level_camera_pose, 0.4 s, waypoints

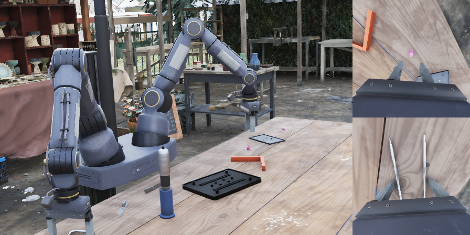R -315 569 1149, 0 100 0, -97 0 22, 94. L 296 485 1957, 0 100 0, -19 -1 98, 45. Base. Camera 583, -1 21 98, 100 6 0
R421642537500600500403500522094 L574621739500600500481499598045 B500500500

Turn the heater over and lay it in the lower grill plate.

R421642537500600500403500523061
